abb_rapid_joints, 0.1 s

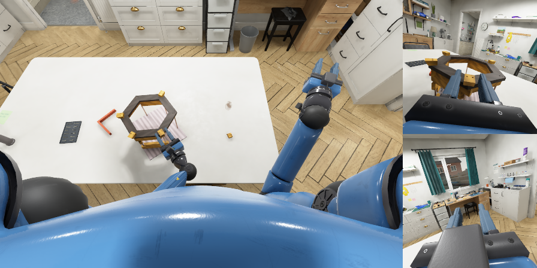R joints 25 0 130 0 -36 0, 557 -438 493, 90 -42 8, -42 -91 0, 40. L joints -43 -18 97 -92 -79 -79, 430 187 208, 81 58 -1, 58 -81 0, 40. Torso joints 756. Base. Head 0 64. Camera 92 0 901, 44 0 -90, 0 -100 0
T_ROB_R: MoveAbsJ [25.0,0.2,130.1,0.1,-35.7,0.1], vmax, fine, tool0;
T_ROB_R: g_MoveTo 40.5;
T_ROB_L: MoveAbsJ [-43.3,-17.7,97.3,-91.7,-78.9,-79.2], vmax, fine, tool0;
T_ROB_L: g_MoveTo 40.4;
Set_torso [756.0];
Set_base [0.0,0.0,0.0];
Set_head [0.1,64.1];

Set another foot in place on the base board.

T_ROB_R: MoveAbsJ [24.3,-0.5,130.6,-0.3,-38.4,4.5], vmax, fine, tool0;
T_ROB_L: MoveAbsJ [-43.3,-18.1,99.3,-91.4,-78.9,-80.8], vmax, fine, tool0;
Set_base [0.0,-0.1,0.0];
Set_head [0.2,64.1];
